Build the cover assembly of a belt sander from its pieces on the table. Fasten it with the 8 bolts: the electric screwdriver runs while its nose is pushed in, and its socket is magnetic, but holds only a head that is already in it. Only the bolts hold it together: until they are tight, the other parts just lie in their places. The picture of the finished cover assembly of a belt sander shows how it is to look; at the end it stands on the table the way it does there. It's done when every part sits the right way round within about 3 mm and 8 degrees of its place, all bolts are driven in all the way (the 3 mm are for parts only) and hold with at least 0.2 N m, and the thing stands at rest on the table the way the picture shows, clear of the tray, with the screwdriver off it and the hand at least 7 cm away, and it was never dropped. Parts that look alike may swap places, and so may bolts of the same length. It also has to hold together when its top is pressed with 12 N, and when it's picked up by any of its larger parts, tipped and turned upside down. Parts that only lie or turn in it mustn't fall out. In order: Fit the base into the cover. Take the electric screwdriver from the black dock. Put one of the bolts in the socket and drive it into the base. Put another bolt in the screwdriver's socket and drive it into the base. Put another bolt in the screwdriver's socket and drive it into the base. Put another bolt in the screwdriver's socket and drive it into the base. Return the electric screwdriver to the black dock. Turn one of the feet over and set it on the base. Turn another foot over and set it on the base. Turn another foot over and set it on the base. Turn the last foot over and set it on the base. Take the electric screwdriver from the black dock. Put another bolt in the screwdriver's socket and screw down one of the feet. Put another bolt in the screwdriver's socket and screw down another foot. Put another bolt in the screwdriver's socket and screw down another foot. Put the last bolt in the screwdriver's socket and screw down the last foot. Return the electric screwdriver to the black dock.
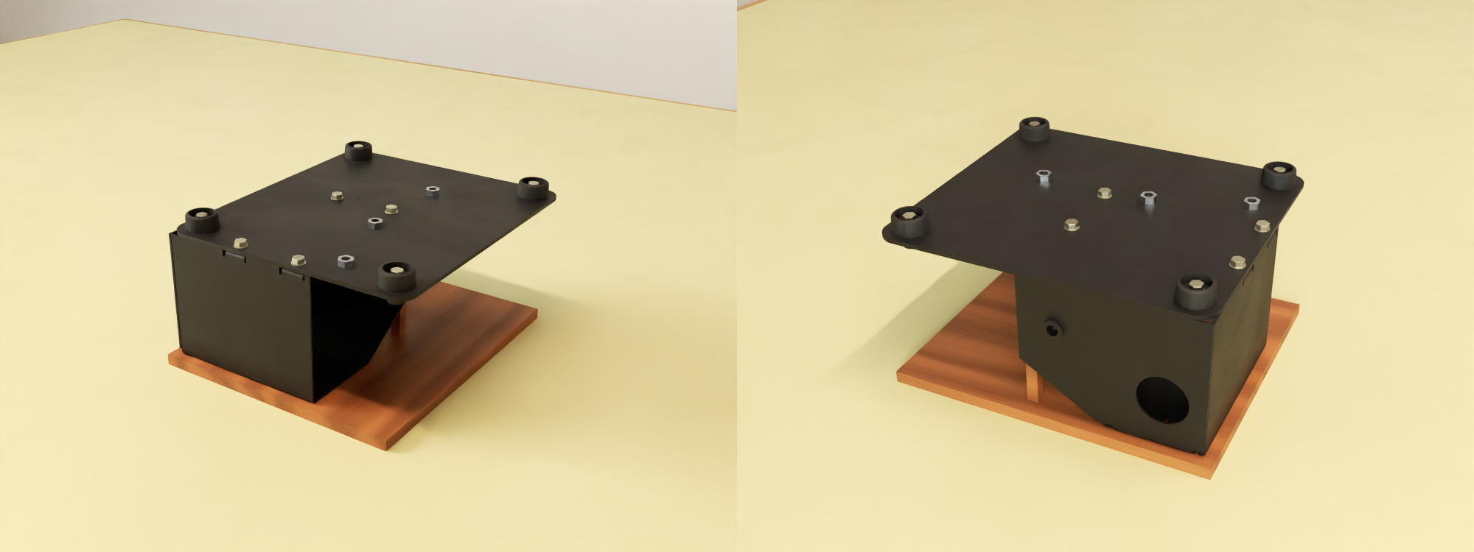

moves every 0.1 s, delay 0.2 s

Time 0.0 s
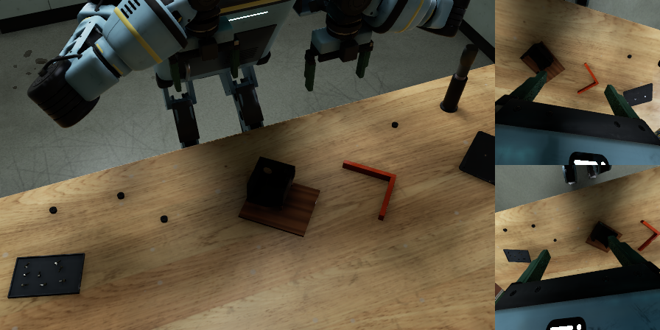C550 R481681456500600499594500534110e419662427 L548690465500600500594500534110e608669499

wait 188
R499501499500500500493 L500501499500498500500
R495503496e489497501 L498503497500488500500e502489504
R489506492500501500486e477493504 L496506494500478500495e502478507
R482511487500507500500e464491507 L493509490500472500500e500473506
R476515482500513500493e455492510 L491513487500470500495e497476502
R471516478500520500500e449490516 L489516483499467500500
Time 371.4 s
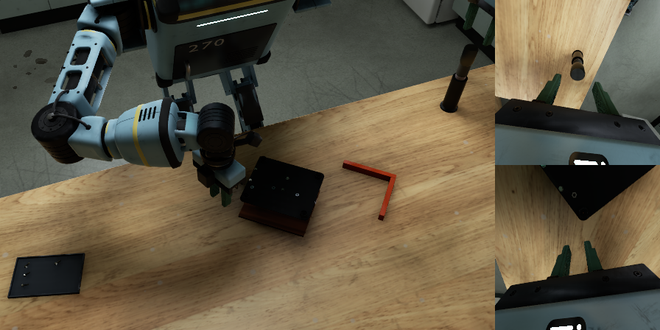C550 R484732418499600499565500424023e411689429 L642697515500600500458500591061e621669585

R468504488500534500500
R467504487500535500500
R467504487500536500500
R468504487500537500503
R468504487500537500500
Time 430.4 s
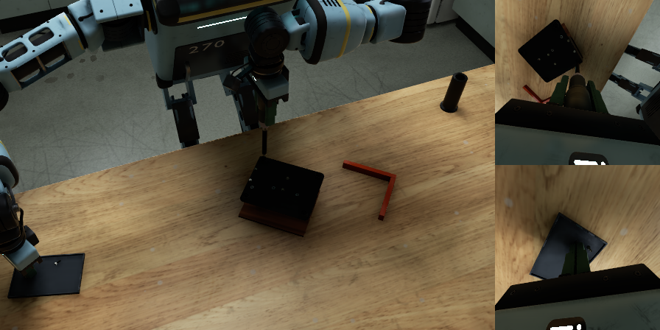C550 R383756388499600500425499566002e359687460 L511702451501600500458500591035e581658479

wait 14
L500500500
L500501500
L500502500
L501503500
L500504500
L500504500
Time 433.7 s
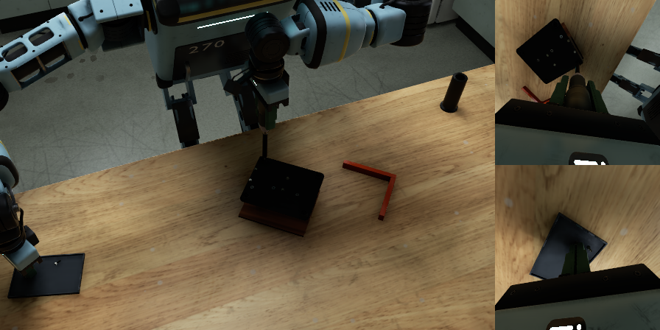C550 R383756388499600500425499566002e359687460 L511705451501600500458500591035e582659479

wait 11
L499500500
L498498500
L497498500
L498500499
L500501499
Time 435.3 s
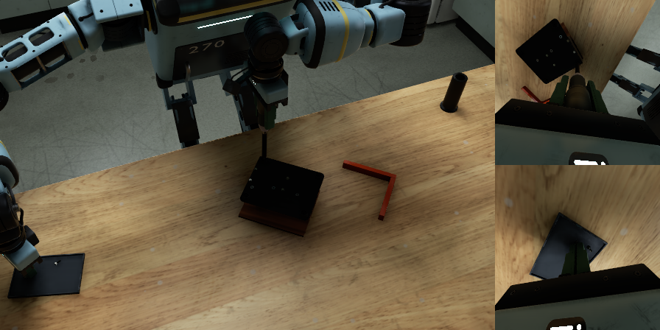C550 R383756388499600500425499566002e359687460 L510704451501600501458500591035e581659479

hold
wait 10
L500500500
hold
L499501500
L499502500
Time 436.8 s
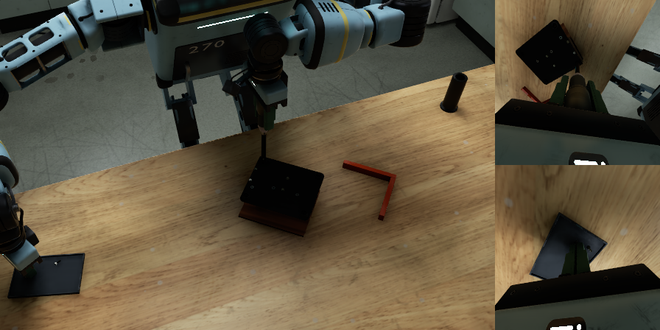C550 R383756388499600500425499566002e359687460 L510705451501600500458500591035e581659479

L499502500
L500502501
L500502501
L500499500
hold
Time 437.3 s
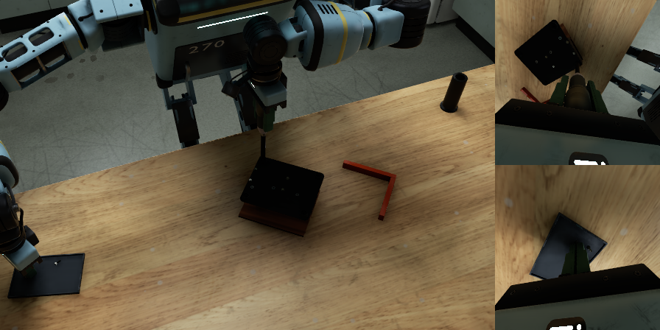C550 R383756388499600500425499566002e359687460 L510706451501600500458500591035e581660479

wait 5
L500500500
hold
L501501500
hold
hold
L500501500
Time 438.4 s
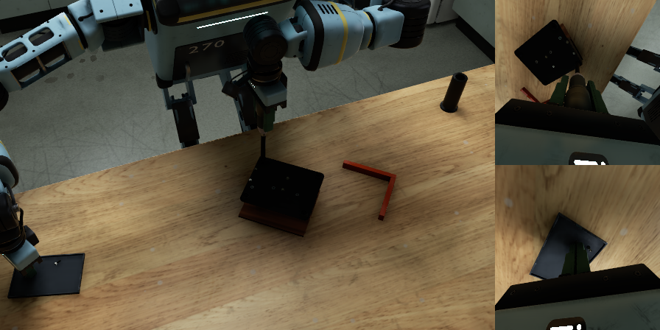C550 R383756388499600500425499566002e359687460 L510706451501600500458500591035e581660479

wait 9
L500500500
L500498500
hold
L500499500
L500501500
hold
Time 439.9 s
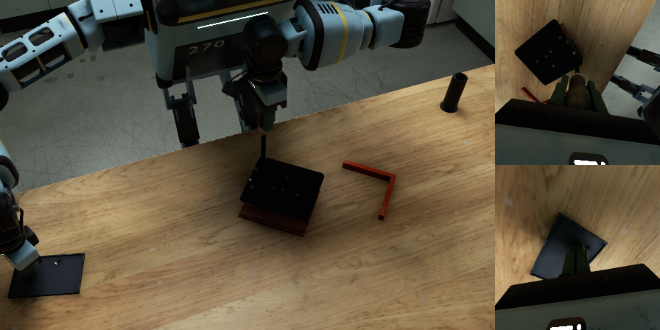C550 R383756388499600500425499566002e359687460 L510706451501600501458500591035e581660479

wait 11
L500501500
L500503500
L500504500
L501504500
L501504500
L500504500
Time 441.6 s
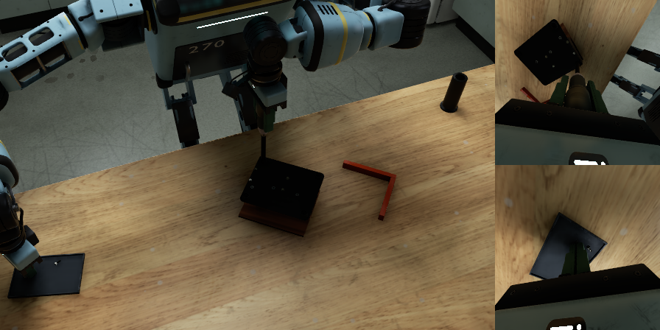C550 R383756388499600500425499566002e359687460 L510707451501600500458500591035e581660479

L500504500
L500505500
hold
hold
hold
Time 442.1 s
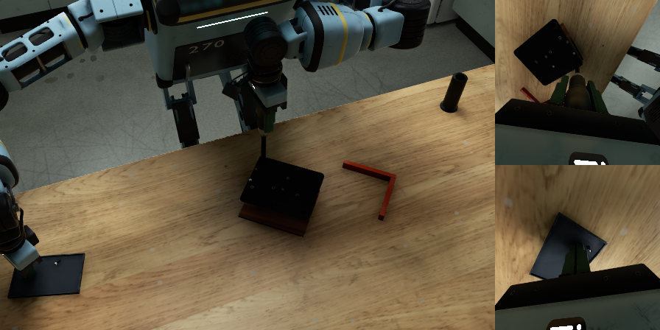C550 R383756388499600500425499566002e359687460 L510707451501600500458500591035e581661479

hold
L500505500
hold
hold
hold
